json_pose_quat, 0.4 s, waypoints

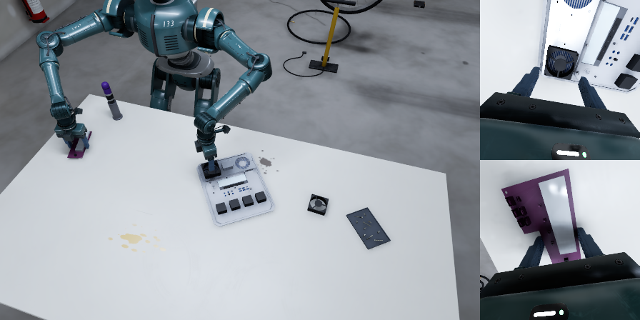R 539 -255 16, 1 -5 -100, -29 96 -5, 63. L 500 350 88, 0 0 -100, 82 58 0, 75. Base. Camera 1260 710 1136, -59 -18 -78, -29 96 0
{"right": {"position": [0.539, -0.255, 0.016], "rotation": [0.000, 0.145, -0.989, 0.023], "gripper": 0.063}, "left": {"position": [0.500, 0.350, 0.088], "rotation": [0.002, 0.460, 0.888, 0.000], "gripper": 0.075}, "base": [0.000, 0.000, 0.000]}

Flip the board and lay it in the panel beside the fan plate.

{"right": {"position": [0.535, -0.248, 0.079], "rotation": [-0.006, 0.161, -0.987, -0.001], "gripper": 0.050}, "left": {"position": [0.497, 0.338, 0.095], "rotation": [0.021, 0.467, 0.884, -0.032]}}
